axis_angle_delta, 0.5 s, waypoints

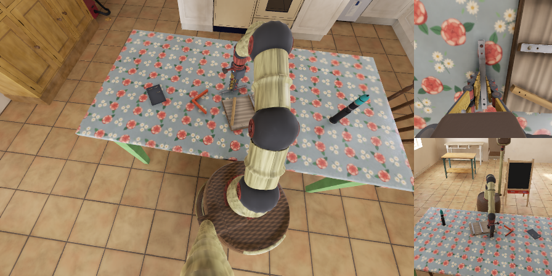R 671 -226 789, 1 0 -100, -100 -1 -1, 14. Base. Camera 36 170 1623, 38 -13 -92, -31 -95 0

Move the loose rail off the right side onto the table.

position: 0.0 0.1 -0.5; rotation: -0.74 0.66 -0.06 0.1; gripper: 0.0
base: 0.0 0.0 0.0
